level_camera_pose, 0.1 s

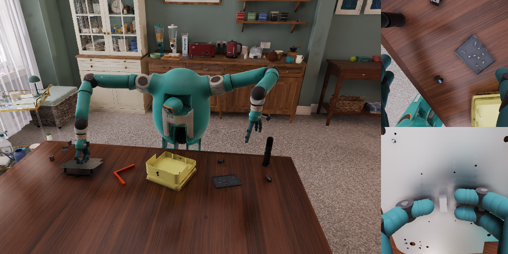R -636 877 1230, -2 94 -33, 7 33 94, 22, tips 0 -21 129, 12 19 130, -12 19 130. L 341 651 1185, 0 100 0, -59 0 -81, 126, tips 0 75 145, 12 -74 147, -12 -74 147. Base. Camera 922, 0 46 89, 100 -1 0
R341719558498594467507533594022t500500500i500500500m500500500 L585663546500600500441500419126t500500500i500500500m500500500 B500500500

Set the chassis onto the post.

R341720558498594467507533594022
